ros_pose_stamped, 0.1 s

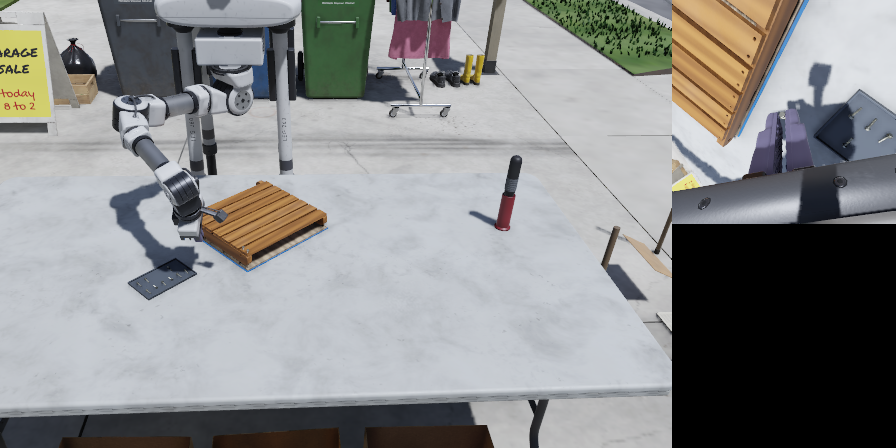R 713 -62 849, -45 3 -89, 89 -5 -45, 6. Base. Camera 2017 202 1727, -84 6 -54, 6 100 2
pose: {position: {x: 0.7133, y: -0.0623, z: 0.8486}, orientation: {x: -0.708, y: -0.668, z: 0.155, w: 0.170}}
gripper: {position: 0.0058}
base: {forward: 0.0000, left: 0.0000, turn_left: 0.000}

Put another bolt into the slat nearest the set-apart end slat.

pose: {position: {x: 0.7072, y: -0.0384, z: 0.8520}, orientation: {x: -0.605, y: -0.755, z: 0.069, w: 0.243}}
gripper: {position: 0.0000}
base: {forward: 0.0000, left: 0.0002, turn_left: 0.000}
